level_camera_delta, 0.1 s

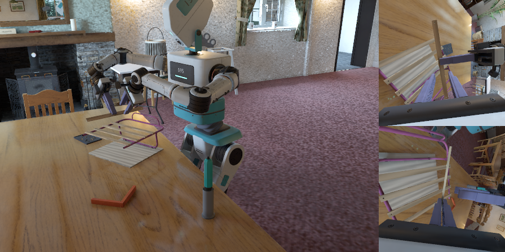R -381 495 1544, 42 71 -56, 43 -70 -57, 4. L -321 466 1534, -43 71 57, -42 -71 57, 42. Base. Camera 1477, -1 35 94, 100 2 0

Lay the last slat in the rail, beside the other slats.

R501500494499501499496 L500500500 B500500500
